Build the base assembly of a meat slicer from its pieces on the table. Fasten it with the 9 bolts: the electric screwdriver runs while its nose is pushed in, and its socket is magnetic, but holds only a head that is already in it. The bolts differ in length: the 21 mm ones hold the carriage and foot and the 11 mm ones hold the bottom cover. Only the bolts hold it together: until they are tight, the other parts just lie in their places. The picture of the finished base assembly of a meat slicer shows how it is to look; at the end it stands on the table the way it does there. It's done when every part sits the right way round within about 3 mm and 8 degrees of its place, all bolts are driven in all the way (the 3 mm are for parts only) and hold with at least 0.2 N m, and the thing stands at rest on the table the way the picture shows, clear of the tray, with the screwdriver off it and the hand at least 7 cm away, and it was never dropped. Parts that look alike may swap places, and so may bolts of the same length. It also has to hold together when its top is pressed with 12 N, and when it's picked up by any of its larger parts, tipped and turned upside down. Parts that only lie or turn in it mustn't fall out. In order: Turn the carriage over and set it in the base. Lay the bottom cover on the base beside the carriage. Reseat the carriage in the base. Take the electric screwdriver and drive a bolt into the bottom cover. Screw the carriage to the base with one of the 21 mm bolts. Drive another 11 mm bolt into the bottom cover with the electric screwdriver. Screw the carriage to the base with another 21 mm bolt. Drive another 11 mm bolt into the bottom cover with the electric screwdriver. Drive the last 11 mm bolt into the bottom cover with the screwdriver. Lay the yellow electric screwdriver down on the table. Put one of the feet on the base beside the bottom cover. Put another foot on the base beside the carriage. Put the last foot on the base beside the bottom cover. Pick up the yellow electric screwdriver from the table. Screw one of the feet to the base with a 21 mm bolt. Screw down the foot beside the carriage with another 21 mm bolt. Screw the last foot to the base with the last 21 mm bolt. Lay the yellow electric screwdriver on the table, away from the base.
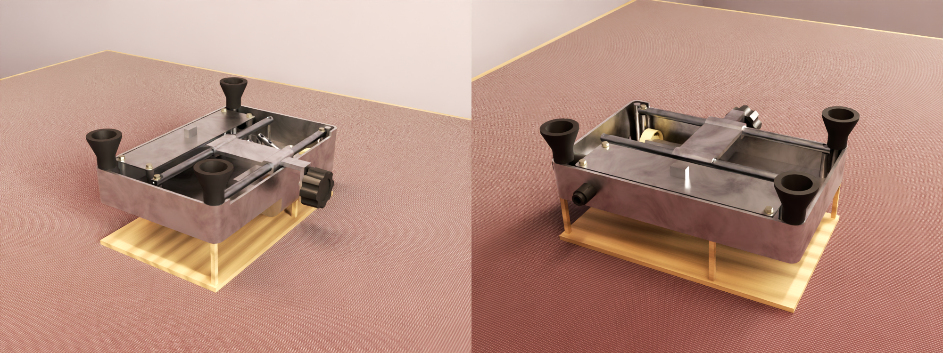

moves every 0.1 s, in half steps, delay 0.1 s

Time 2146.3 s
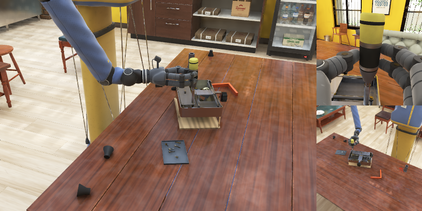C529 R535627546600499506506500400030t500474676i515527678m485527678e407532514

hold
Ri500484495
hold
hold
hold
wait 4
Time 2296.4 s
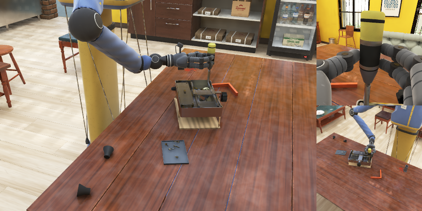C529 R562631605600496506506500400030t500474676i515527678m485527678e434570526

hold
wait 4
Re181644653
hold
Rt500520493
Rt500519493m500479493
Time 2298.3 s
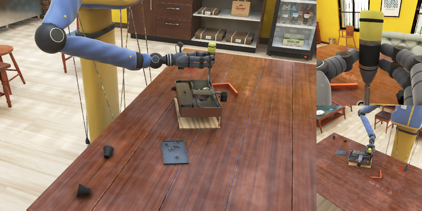C529 R562630605600496506506500400034t500472677i515528678m485529678e394588545

Rt500498500i500504500m500505500
Rt500498500m500501500
Rt500497500i500501500
hold
Rt500498500i500499500
hold
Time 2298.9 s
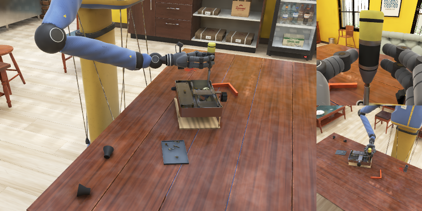C529 R562630605600496506506499400041t500468676i515532678m485532678e394588545

hold
hold
hold
hold
hold
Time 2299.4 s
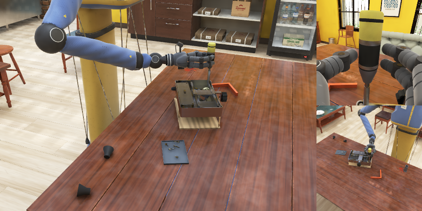C529 R562630605600496506506499400041t500468676i515531678m485532678e394588545

hold
hold
hold
hold
hold
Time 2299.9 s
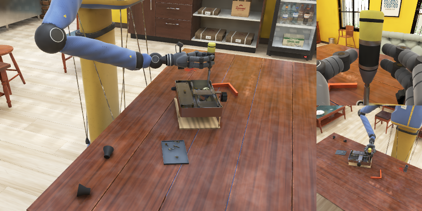C529 R562630605600496506506499400041t500468676i515531678m485532678e394588545

hold
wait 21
Rt500504500i500496500m500495500
hold
Rt500504500i500496500m500495500
Rt500505500i500496500m500495500
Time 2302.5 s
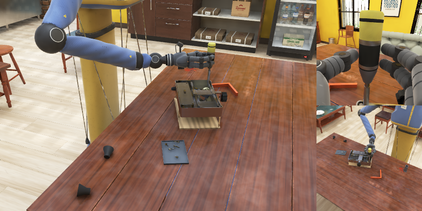C529 R562630605600496506506499400036t500470676i515529678m485529678e394588545

Rt500499500i500495500m500499500
Rt500505498i500496499m500496499
Rt500513495i500491497m500490497
Rt500522492i500486495m500485495
Rt500521492i500485495m500485495
Rt500521493m500484495
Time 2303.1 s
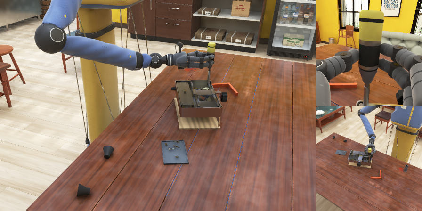C529 R562630605600496506506499400031t500473676i515526678m485526678e394588545

hold
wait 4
Rt500514496i500489497m500489497
Rt500504499i500497499m500497499
Rt500499500i500501500m500501500
Rt500498500i500503500m500502500
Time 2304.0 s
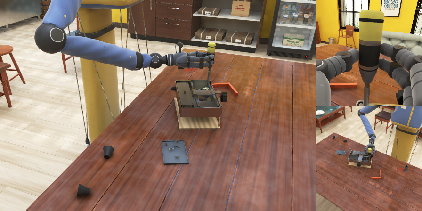C529 R562630605600496506506499400033t500471676i515527678m485527678e394588545

Rt500497500i500503500m500503500
hold
Rm500502500
Ri500501500m500502500
Rt500499500i500501500
Ri500501500
Rt500499500i500501500
hold
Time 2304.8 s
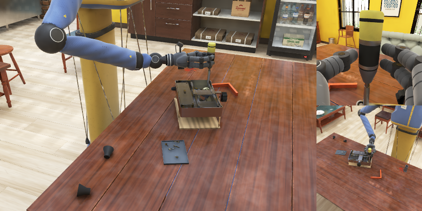C529 R562630605600496506506499400040t500468676i515531678m485531678e394588545

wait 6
Rt500504500i500496500m500496500
Ri500495500m500495500
Rt500505500
Rt500505500i500495500m500495500
Rt500503499i500498499m500498499
Rt500511496i500492497m500492497
Rt500519493i500486495m500486495
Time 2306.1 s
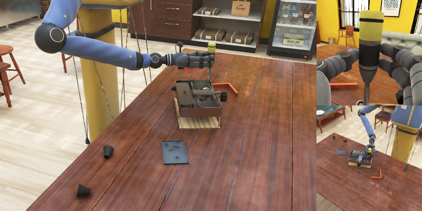C529 R562630605600496506506499400033t500471677i515527678m485527678e394588545

Rt500521492i500484495m500484495
Rm500484495
Ri500484495
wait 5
Rt500519494i500485496
Rt500509497i500493498m500493498
Rt500499500i500501500m500501500
Rt500498500i500502500m500502500
Rt500498500i500503500m500503500
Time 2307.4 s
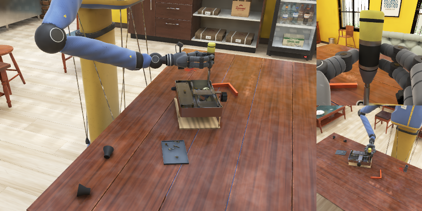C529 R562630605600496506506499400033t500471676i515527678m485527678e394588545

Rt500498500
hold
hold
Rm500501500
Rt500499500i500501500
Rm500501500
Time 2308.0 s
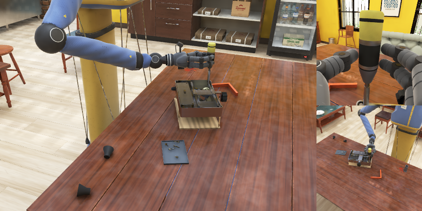C529 R562630605600496506506499400038t500469676i515530678m485530678e394588545

Rt500498500i500501500m500501500
hold
hold
Ri500501500
hold
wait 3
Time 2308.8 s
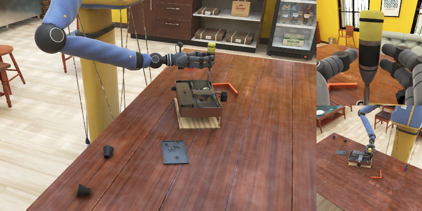C529 R562630605600496506506499400042t500467676i515531678m485531678e394588545

hold
R500498504502500504500
R500496504502500506500
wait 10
Rt500504500i500496500m500496500
hold
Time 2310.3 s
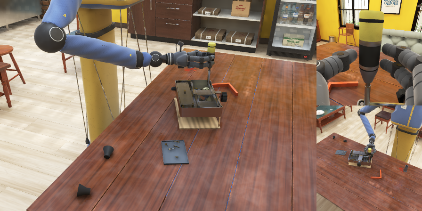C529 R562630605600499506506501400042t500467676i515531678m485531678e394587544

Rt500504500
Rt500504500i500496500m500496500
Rt500499500i500496500m500501500
Rt500499500i500501500m500501500
Rt500508498i500496499m500495499
Rt500517495i500490497m500488497
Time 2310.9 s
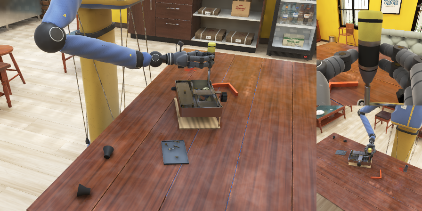C529 R562630605600499506506501400036t500469676i515527678m485529678e394587544

Rt500522492i500484495m500483495
Ri500484495
Rt500520493i500483495m500483495
hold
hold
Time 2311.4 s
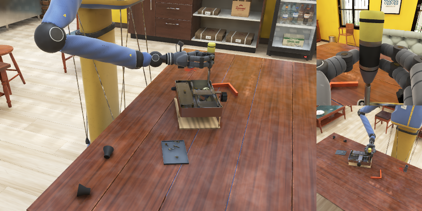C529 R562630605600499506506501400031t500473676i515527678m485527678e394587544

hold
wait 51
R500494504
R500482504
R502468502
R500454498498500502500
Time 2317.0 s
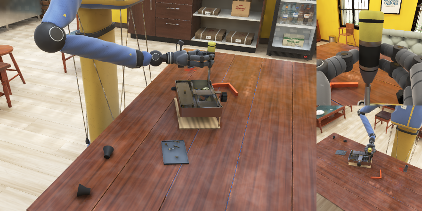C529 R562628605600499506506501400031t500473676i515526678m485527678e394586544

R498454494492500502500
R496464484480498504500
R496476476470498506500
R496480472464498506500
R494480472464498506500e504442462
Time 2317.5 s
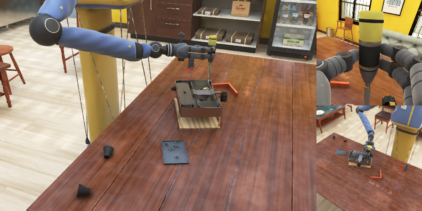C529 R562620601600505506507484402031t500473676i515526678m485526678e394578537

R494480472462498508500
R494482472462496508500
R494482472464496508500t500520493
R496478470464498508500
R496478468462498508500
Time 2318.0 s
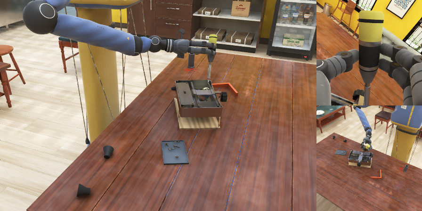C529 R560616592599514506512452413031t500473676i515526678m485526678e394564529

R496480470462498508500
R496480472464498508500
R496480474464498508500
R496480472462496508500
R496482472464494508500
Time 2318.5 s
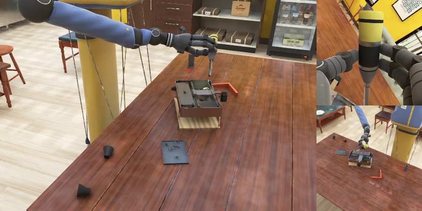C529 R560612584597523501518427435031t500472676i515525678m485526678e394552523

R496486474466492508500
R496490474464492510500
R498492474464490510500i500485495
R498494474466490510500
R496496472466488510500
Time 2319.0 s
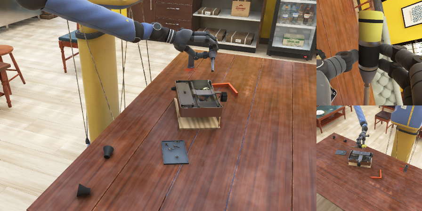C529 R559611576595532500530411464031t500472676i515525677m485526678e394540519

R494494472466488510500
R494492470466490510500
R494494472466490510500
R494494474464490512500
R494494474464490512500
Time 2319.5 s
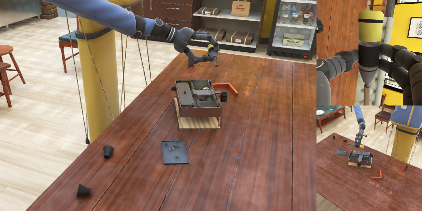C529 R558611567591541497540409497031t500472676i515525677m485526678e394529516

R494494474466488510500
R494496472466488510500
R496496470466488512500
R498496472466486512500
R496496470468486512500
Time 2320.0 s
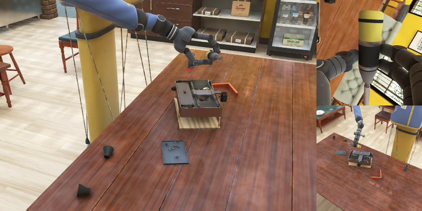C529 R557611559587548493548418531031t500472676i515525677m485526678e394522515

R496498470470484512500
R496498472470482512500
R496500472470482514500
R496502472470482514500
R496502472468482514500
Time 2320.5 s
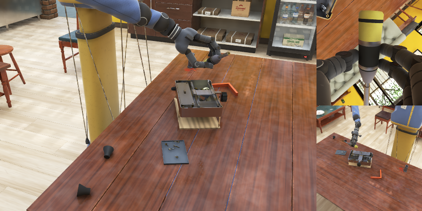C529 R556613550582556492549437560031t500472676i515525677m485526678e394516514

R498500472468482514500
R498500472470482514500
R496500474470484514500
R494498476470484514500
R494498476470482514500
